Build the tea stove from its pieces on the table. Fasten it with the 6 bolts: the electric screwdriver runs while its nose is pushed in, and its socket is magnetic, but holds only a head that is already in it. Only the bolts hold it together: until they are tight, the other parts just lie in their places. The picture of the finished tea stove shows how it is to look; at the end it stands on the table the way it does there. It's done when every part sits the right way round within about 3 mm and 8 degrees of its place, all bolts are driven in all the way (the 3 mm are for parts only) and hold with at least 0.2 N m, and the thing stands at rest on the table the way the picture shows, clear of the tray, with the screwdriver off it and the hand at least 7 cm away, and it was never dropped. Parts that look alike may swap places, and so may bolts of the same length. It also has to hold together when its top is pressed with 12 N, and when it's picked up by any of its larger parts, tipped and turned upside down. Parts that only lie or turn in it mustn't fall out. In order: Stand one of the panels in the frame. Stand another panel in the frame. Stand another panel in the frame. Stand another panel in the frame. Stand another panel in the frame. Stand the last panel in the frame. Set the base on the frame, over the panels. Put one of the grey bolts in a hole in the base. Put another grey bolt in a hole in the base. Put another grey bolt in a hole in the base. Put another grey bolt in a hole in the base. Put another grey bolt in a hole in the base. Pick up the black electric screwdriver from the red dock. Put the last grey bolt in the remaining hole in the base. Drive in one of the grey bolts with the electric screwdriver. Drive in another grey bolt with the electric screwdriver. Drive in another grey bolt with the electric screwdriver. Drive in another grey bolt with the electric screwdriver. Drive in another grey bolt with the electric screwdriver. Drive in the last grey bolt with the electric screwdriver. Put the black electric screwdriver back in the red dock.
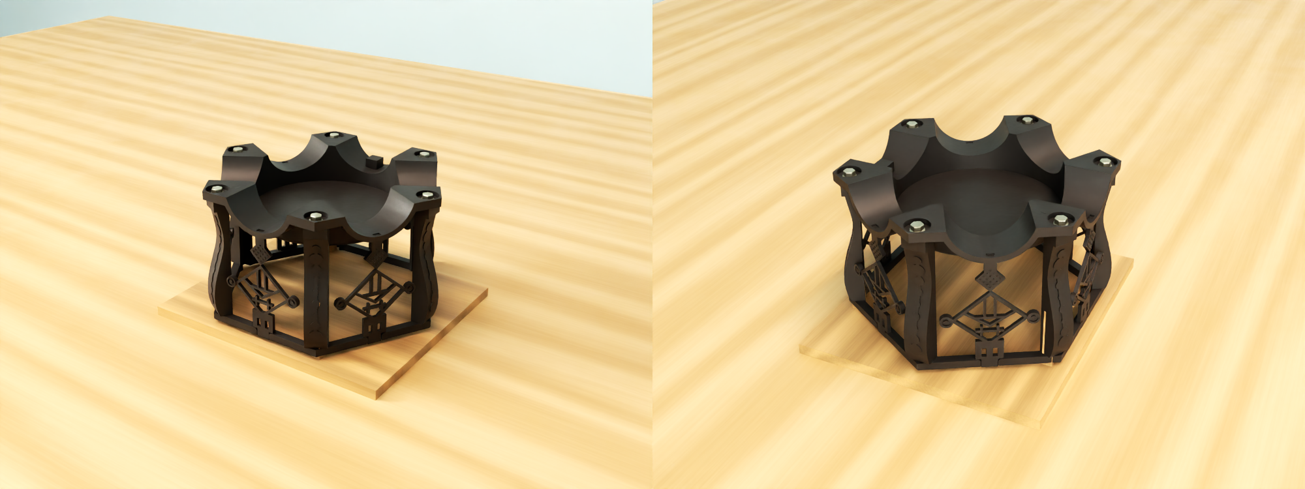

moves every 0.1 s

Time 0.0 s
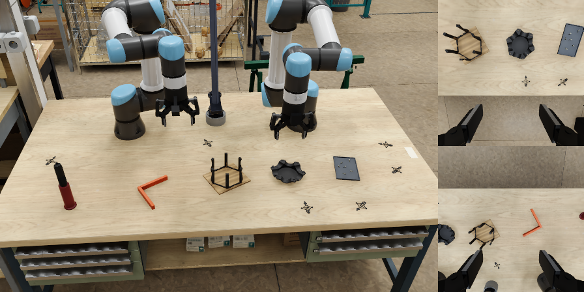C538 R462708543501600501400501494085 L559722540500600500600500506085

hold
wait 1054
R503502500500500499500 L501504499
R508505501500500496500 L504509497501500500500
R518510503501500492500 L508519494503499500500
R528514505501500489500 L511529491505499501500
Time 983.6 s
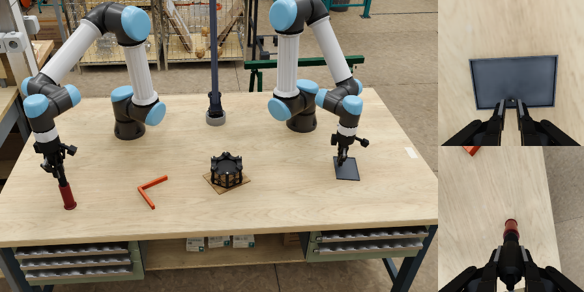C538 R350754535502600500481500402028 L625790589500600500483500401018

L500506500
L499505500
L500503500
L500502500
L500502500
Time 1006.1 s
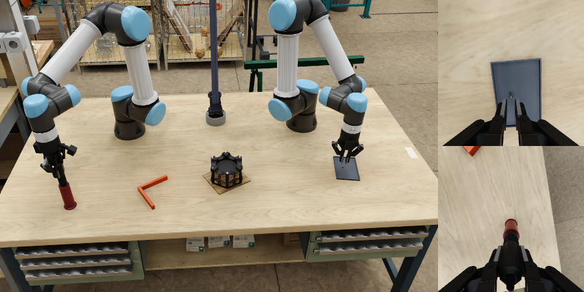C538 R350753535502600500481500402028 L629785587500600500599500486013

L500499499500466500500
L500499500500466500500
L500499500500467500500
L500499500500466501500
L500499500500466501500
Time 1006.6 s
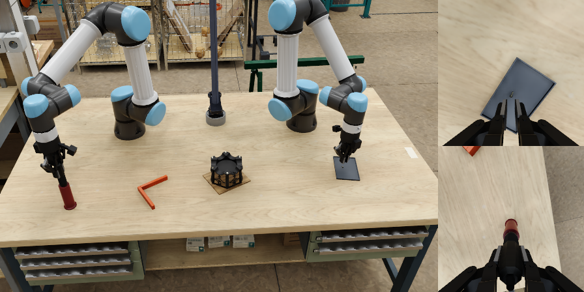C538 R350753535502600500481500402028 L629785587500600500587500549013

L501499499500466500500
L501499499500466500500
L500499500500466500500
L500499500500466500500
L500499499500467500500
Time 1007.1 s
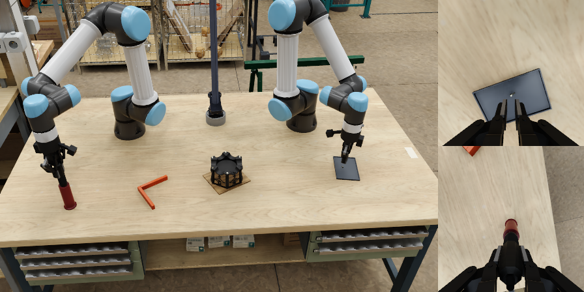C538 R350753535502600500481500402028 L629784587500600500540500592013

L500499499500466500500
L500500500500465500500
L500500500500466500500
L500499500500467500500
L500499500500466500500
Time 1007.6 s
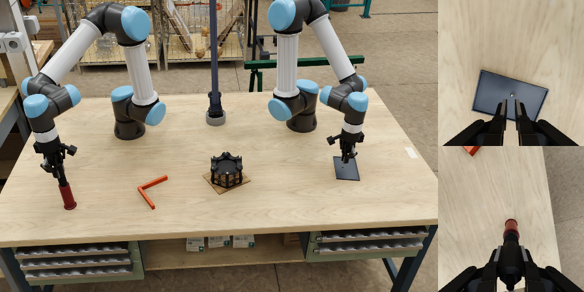C538 R350753535502600500481500402028 L629784587500600500483500599013

L500499500500466500500
L499499499500466500500
L499499499500466500500
L500499499500466500500
L500500499500466500500
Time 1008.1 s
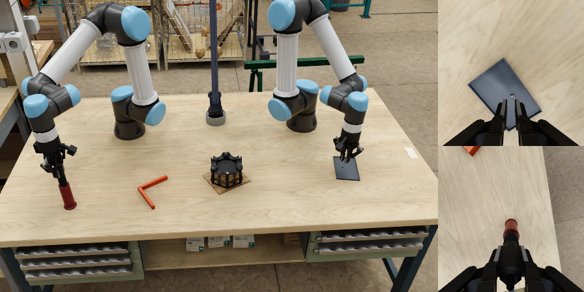C538 R350753535502600500481500402028 L629784586500600500426500568013

L500500499500466500500
L500500500500467500500
L500499499500467500500
L500500499500469500500
L500502498500475500500
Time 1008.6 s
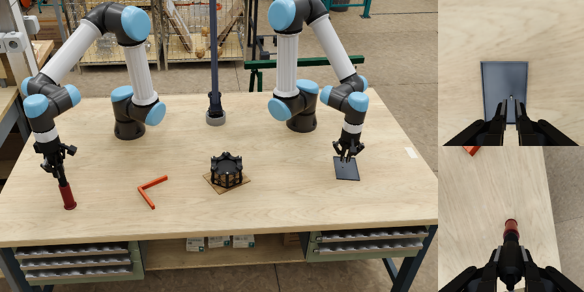C538 R350753535502600500481500402028 L629784586500600501401500511013

L500505498500483500500
L500507499
L500507500
hold
hold
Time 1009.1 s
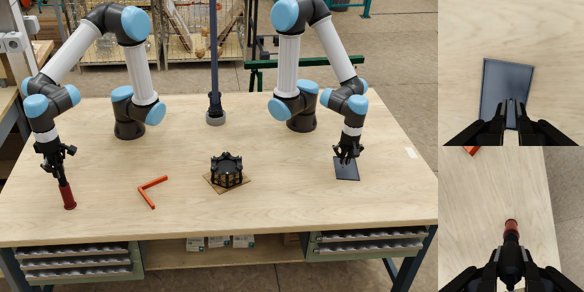C538 R350753535502600500481500402028 L629786585500600501400500496013

hold
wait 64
L500502500
L499508500
L499512500500501500500
L500513500
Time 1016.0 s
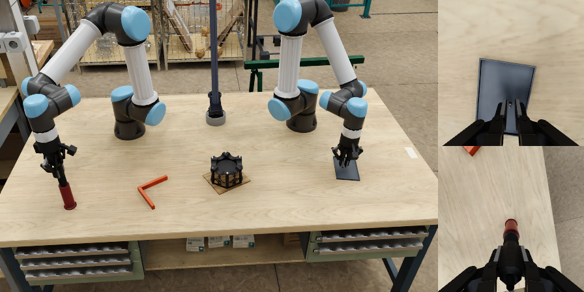C538 R350753535502600500481500402028 L629790585500600501400500497013

L501511500
L500508500
L500504500
L500502500
L500501500
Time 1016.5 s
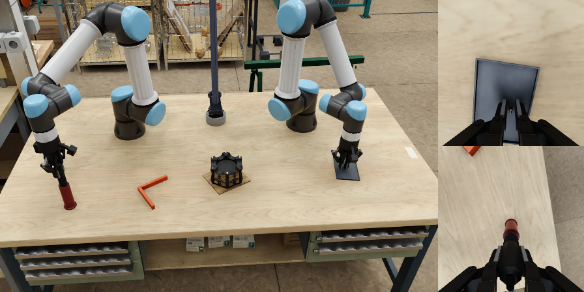C538 R350753535502600500481500402028 L629793585500600501400500497013

L500500500500500500494
L500498500
L500500500
hold
hold
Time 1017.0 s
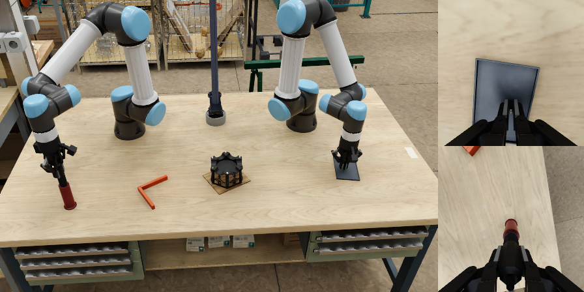C538 R350753535502600500481500402028 L629793585500600501400500497006

L500500500500500500497
hold
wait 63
L500499500
R500498500 L499493499
R500494500 L495487498500502501500
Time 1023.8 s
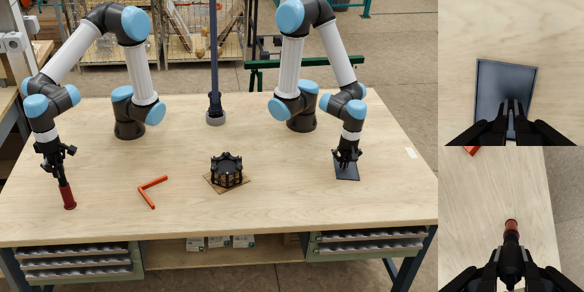C538 R350753535502600500481500402028 L628791585500600501400500498006

R500489500 L481485496502510506500
R500484500 L468484494504517510500
R500479500 L458485492504523514500
R499475500 L453487491504526518500
R499474500 L450489490503527520500
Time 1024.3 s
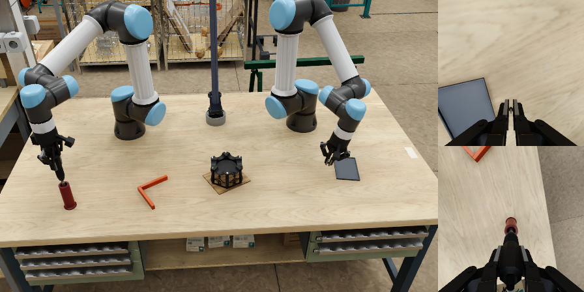C538 R350743535501600500481500402028 L608783581479597511409477534006

R500473500 L449490490501526521500
R501473500 L449490490499526522500
R501475499 L450489491498525522500
R500476499 L449488491497524523500
R500478500 L450488491495523524500
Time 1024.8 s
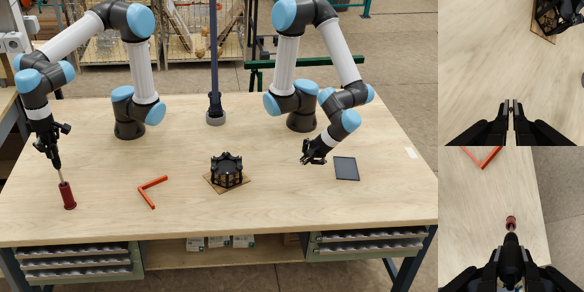C538 R350729535501600500481500402028 L581777576452584525449450570006

R500480500 L450488490493523525500
R500484500 L450489489492521526500
R500487500 L451490488491520526500
R500489501 L450489488490519527500
R500492501 L449489489489517528500
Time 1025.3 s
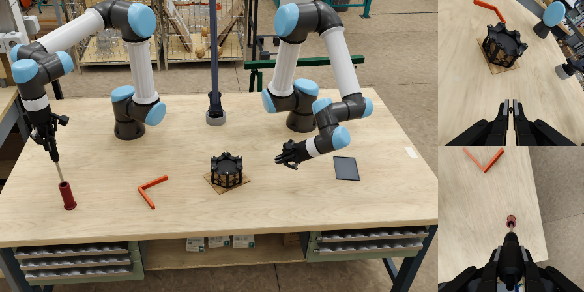C538 R350722535501600500481500402028 L553771571430562536504453588006

R500496500 L449490490488515528500
L449490489487513528500
L451490489487512528500
L455492490487510527500
L462495491488507524500
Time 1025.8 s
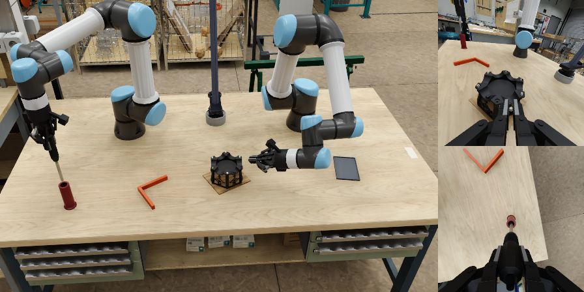C538 R350721535501600500481500402028 L527766565416533543541487590006

L471502492491504518500
R500499500 L480508494494502512500
L490510497
L497508499
L500504500500500501500
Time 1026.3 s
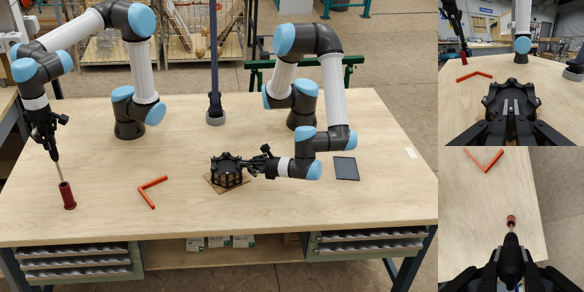C538 R350721535502600500481500402028 L520769564413524544545500589006

L500501500
hold
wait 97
L500502499499500501500
L500503499
L500503500
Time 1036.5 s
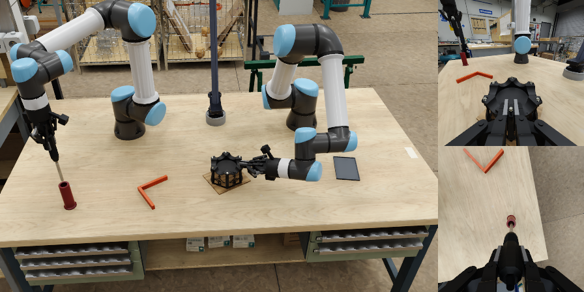C538 R350721535502600500481500402028 L520770563413523544545501589006

L500502500499500500500
L500502500
hold
L500501500
L500501500
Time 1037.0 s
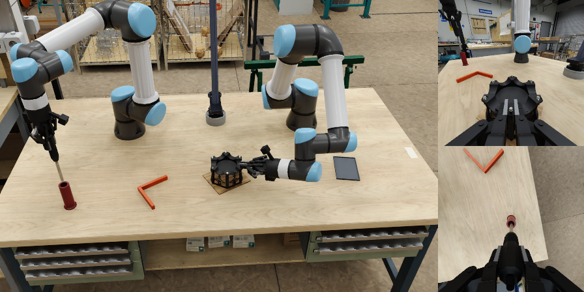C538 R350721535502600500481500402028 L520771563413524544545502589006

L499501500
L499501500
hold
L500501499
L501501499
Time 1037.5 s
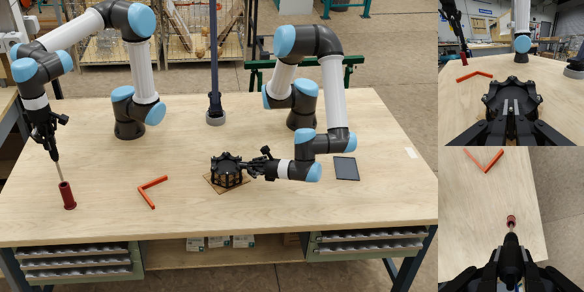C538 R350721535502600500481500402028 L520771563413524544545502589006

L501501500
hold
hold
L500500500
hold
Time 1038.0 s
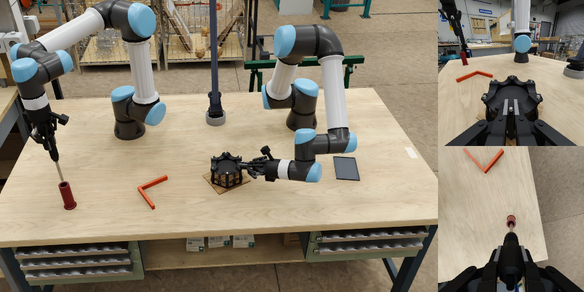C538 R350721535502600500481500402028 L520771563413524544545502589006

L500501500
hold
hold
hold
hold
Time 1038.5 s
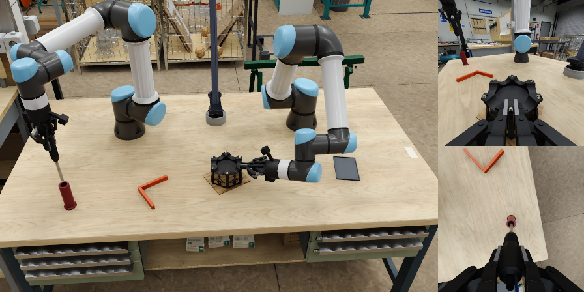C538 R350721535502600500481500402028 L520772563413524544545502589006

hold
hold
hold
hold
hold
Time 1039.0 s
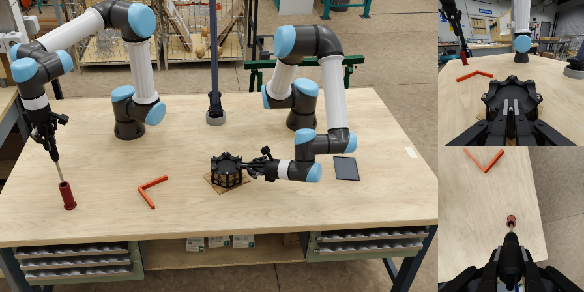C538 R350721535502600500481500402028 L520772563413524544545502589006

hold
hold
hold
hold
hold
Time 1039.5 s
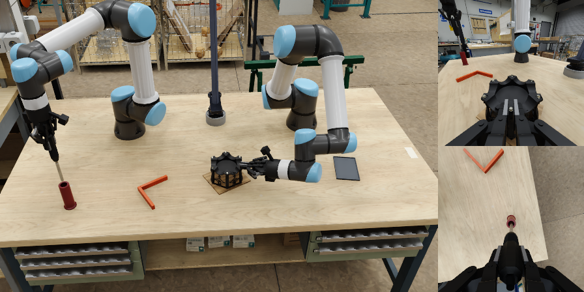C538 R350721535502600500481500402028 L520772563413524544545502589006

hold
hold
hold
hold
hold
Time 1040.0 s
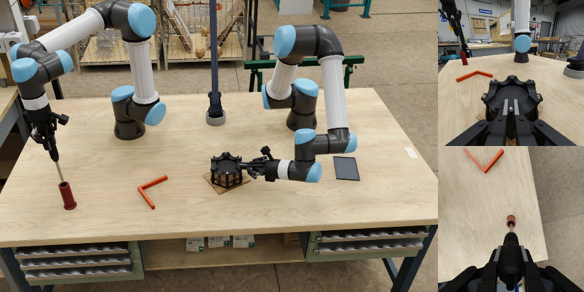C538 R350721535502600500481500402028 L520772563413524544545502589006

hold
hold
hold
hold
hold
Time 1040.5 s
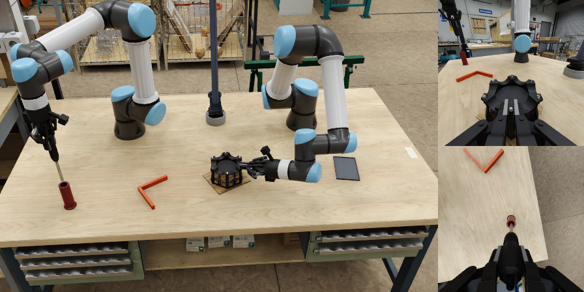C538 R350721535502600500481500402028 L520772563413524544545502589006

hold
hold
hold
hold
hold
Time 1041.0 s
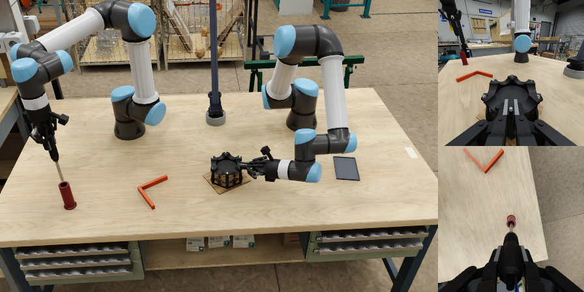C538 R350721535502600500481500402028 L520772563413524544545502589006

hold
hold
hold
hold
hold
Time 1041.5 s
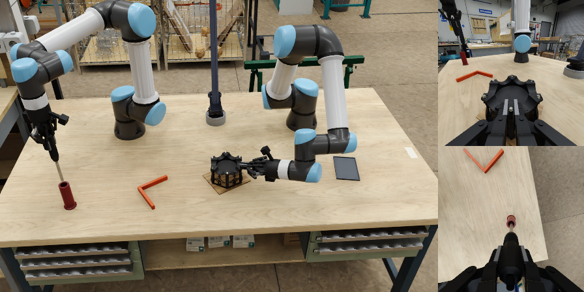C538 R350721535502600500481500402028 L520772563413524544545502589006

hold
hold
hold
hold
hold
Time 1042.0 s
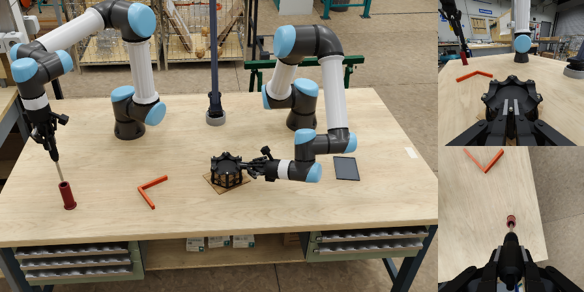C538 R350721535502600500481500402028 L520772563413524544545502589006

hold
hold
hold
hold
hold
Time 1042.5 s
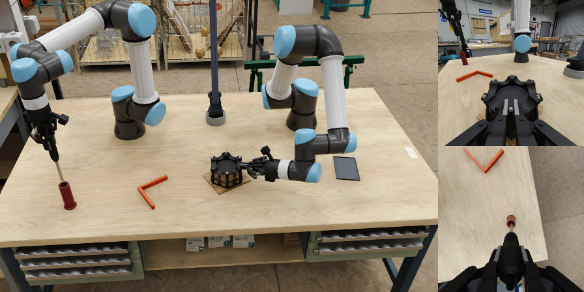C538 R350721535502600500481500402028 L520772563413524544545502589006

hold
hold
hold
hold
hold
